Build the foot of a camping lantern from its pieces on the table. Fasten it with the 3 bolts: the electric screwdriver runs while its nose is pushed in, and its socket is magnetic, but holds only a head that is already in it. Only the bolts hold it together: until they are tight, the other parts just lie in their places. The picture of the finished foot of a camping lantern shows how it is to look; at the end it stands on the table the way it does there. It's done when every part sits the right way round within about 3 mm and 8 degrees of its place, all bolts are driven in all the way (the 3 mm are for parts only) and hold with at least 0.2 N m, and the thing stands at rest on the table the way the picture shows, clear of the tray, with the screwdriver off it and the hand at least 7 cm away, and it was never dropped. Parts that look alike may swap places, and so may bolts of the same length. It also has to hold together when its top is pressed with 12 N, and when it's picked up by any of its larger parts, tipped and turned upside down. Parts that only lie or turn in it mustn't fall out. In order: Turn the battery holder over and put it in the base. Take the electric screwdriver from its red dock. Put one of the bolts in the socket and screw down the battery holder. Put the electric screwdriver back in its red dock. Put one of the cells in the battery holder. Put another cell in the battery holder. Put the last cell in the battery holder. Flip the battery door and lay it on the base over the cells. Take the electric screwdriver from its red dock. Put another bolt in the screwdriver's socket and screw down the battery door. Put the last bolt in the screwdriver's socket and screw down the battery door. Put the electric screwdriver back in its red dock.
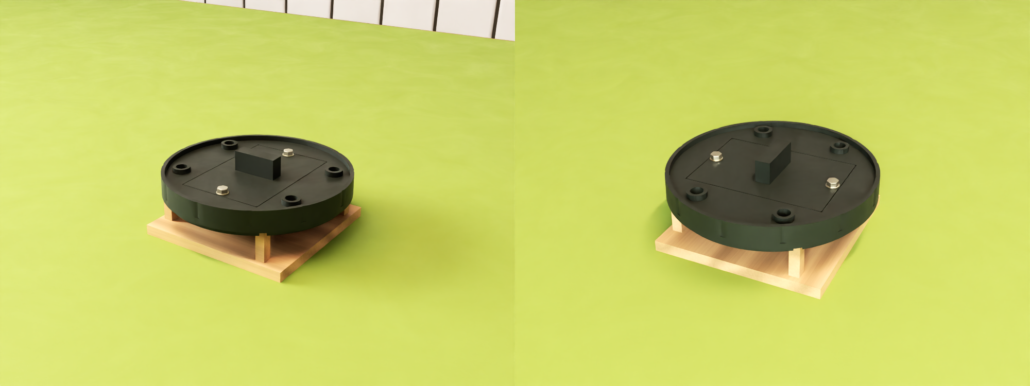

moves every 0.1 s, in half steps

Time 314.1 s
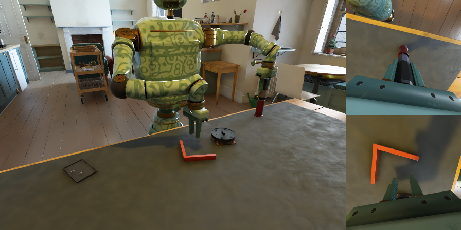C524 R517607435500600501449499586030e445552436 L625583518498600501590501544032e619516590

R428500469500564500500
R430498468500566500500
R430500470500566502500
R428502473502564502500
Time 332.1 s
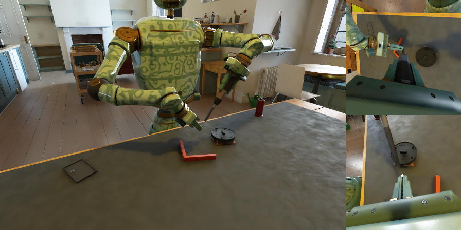C524 R525601439561574528543499410001e422556441 L550563451447582477573558536032e617519526

L498502498
hold
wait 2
L500498502500500502500
hold
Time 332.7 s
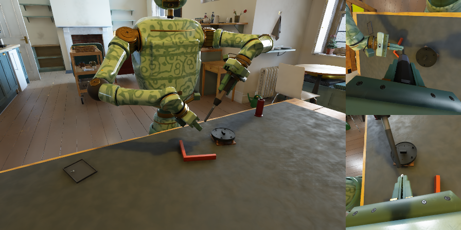C524 R525601439561574528543499410001e422556441 L550564451447582477573558536032e617520526

hold
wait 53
L498498500
L496500499
L494502499
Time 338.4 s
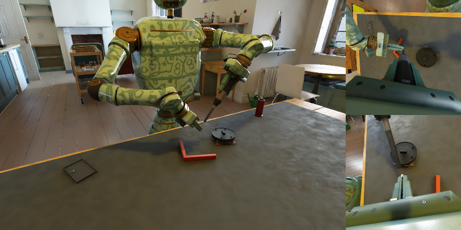C524 R525601439561574528543499410001e422556440 L549564451447581477573558536032e616520526

L494504499
L494504497498500500500
L495504495
L496504497
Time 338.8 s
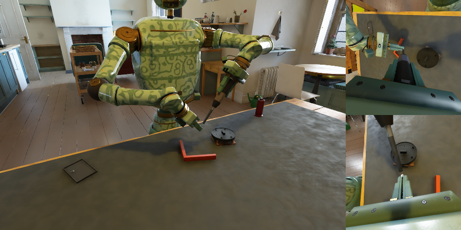C524 R525601439561574528543499410001e422556440 L548566450447581476573558536032e616521525

L494504497
L494504499
L496504500
L498502500
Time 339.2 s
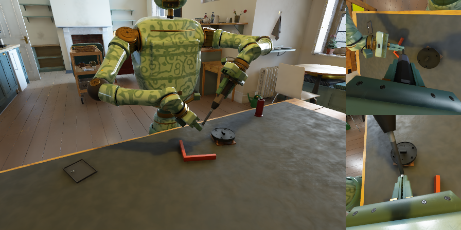C524 R525601439561574528543499410001e422556440 L547567449447581476573558536032e615522524

L498502500
L496502500
L496502500
L498502500
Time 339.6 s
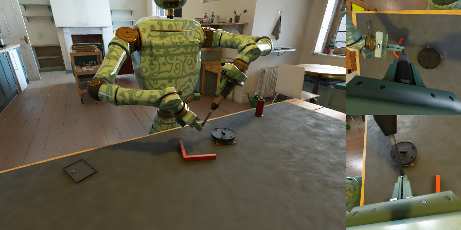C524 R525601439561574528543499410001e422556441 L547568449447581476573558536032e615522523

R500496502 L496502502
R500496500 L500496502
hold
hold
